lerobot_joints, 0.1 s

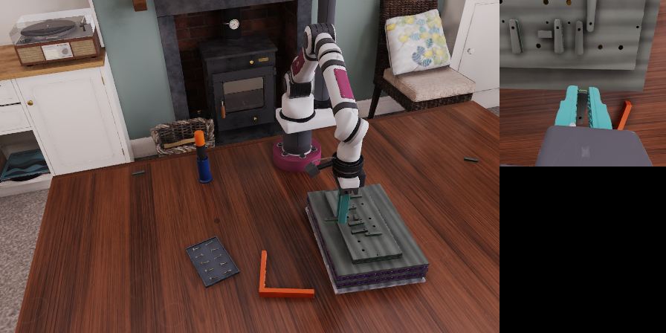R joints 7 39 79 -21 73 -105, 471 -56 916, 0 -1 -100, 98 -20 0, 11. Camera 1127 -416 1604, -79 17 -59, 25 97 -5
{"j1.pos": 6.6, "j2.pos": 39.2, "j3.pos": 78.7, "j4.pos": -20.7, "j5.pos": 73.0, "j6.pos": -105.5, "grip.pos": 14}

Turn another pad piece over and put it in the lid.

{"j1.pos": 0.3, "j2.pos": 38.4, "j3.pos": 81.2, "j4.pos": -20.1, "j5.pos": 70.9, "j6.pos": -100.4, "grip.pos": 11}
